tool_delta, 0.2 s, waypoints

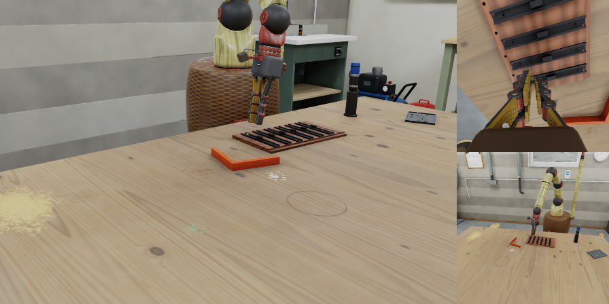R 91 322 1277, -14 99 -7, 41 -1 -91, 7. Base. Camera 389, 0 32 95, 100 -2 0

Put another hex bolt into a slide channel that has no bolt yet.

R509480508500516501500
